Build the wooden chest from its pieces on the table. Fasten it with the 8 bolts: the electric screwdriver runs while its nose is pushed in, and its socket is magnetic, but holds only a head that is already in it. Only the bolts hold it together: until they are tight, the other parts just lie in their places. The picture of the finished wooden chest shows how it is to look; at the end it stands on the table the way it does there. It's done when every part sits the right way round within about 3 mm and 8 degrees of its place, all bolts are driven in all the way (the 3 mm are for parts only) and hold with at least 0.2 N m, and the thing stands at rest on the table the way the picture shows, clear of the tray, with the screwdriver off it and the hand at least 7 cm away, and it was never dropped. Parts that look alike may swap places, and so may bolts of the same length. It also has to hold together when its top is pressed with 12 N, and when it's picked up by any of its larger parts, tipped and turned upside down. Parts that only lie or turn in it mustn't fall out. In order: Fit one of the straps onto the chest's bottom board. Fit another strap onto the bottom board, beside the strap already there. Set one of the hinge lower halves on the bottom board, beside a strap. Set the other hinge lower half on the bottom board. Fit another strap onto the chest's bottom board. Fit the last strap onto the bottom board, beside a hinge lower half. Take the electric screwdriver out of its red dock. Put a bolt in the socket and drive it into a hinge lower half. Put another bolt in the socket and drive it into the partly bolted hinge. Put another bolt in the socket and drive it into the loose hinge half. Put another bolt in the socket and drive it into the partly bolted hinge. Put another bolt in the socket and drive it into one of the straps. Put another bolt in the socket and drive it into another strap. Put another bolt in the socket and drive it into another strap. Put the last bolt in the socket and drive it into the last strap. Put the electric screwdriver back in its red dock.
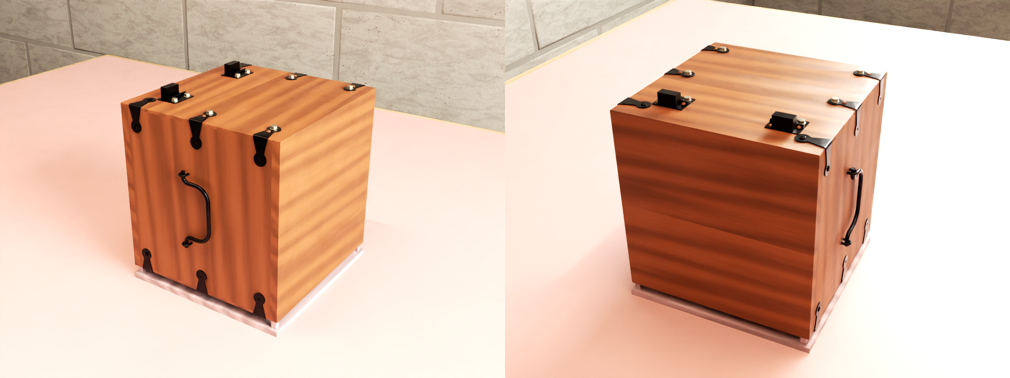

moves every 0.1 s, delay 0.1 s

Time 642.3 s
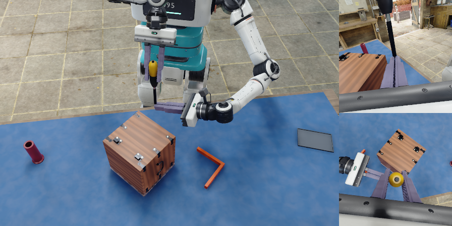C552 R485682431493589456401499514030e418620480 L485721434409526532533500595001e597708468

R503499501501482500500
R502500501501482500500
R502500500501483500500
R503500500501483500500
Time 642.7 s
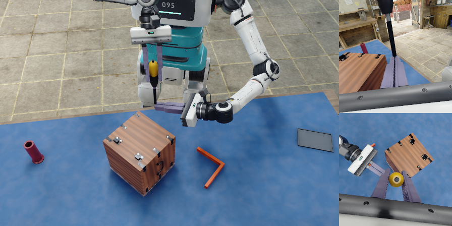C552 R486682431506589455401499486030e410624481 L485721434409526532533500595001e597708468

R504499501501482500500
R504499502501482500500
R503499503501482500500
R502499503501482499500
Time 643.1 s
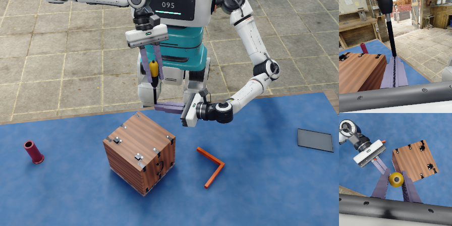C552 R488682431517590459409499459030e405629481 L485721434409526532533500594001e597708468

R502499502501482499500e489509503
R501500501501487500500
R500500500501500500500
R498500500501509500500
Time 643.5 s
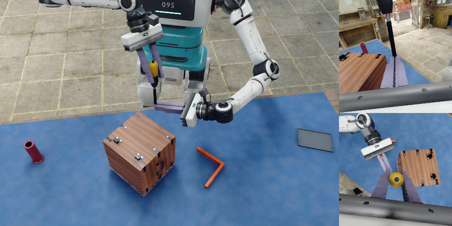C552 R488682431526589463419499441030e400633482 L485721434409526532533500595001e597708468

R498500500501510500500
R498501500501508500500
hold
R500500501500501501500
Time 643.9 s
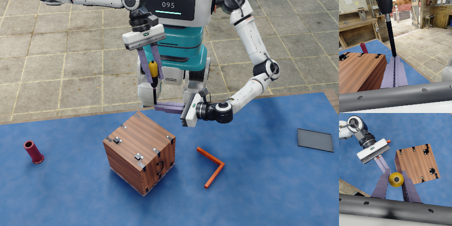C552 R487682431521589461412500452030e402631482 L485721434409526532533500595001e597708468

hold
hold
R500500500501500500500
hold
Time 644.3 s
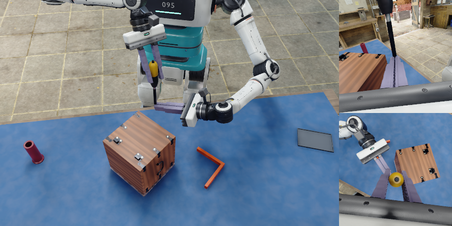C552 R487682431521589460412499452030e402631482 L485721434409526532533500595001e597708468

hold
R500500501
hold
hold
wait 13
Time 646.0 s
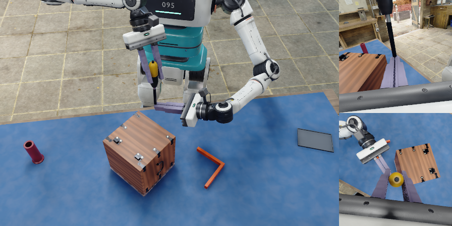C552 R487682431521589460412499452030e402631482 L485721434409526532533500595001e597708468

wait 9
L500500500500500500515
L500500500500500500508
hold
hold
hold
hold
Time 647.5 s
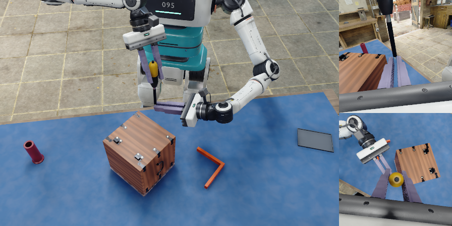C552 R487682431521590461412499452030e402631482 L485721434409526532533500595008e597708468

hold
hold
hold
hold
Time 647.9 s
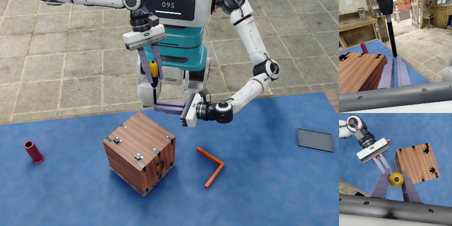C552 R487682431521590461412499452030e402631482 L485721434409526532533500595008e597708468

hold
R500499500499500500500
hold
hold
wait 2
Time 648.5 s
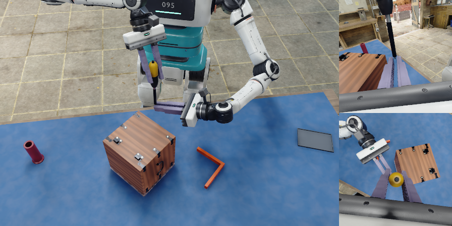C552 R487682431521589460412499452030e402631482 L485721434409526532533500595008e597708468

hold
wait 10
L501501500
R500497500 L503502499
R496492499501503500500 L509505497
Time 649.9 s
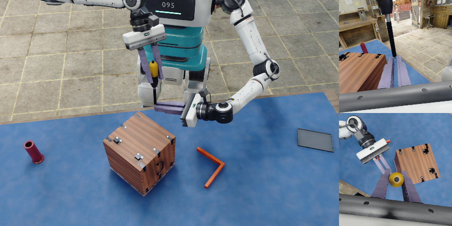C552 R487682431521589460412499452030e402631482 L486721434409526532533500595008e597708468

R491485496501507500500 L515508495
R483485491501513501500 L524507492500500500540
R475492485501521501500 L533503489500500500540
R471500482500525500500 L539497487500500500540
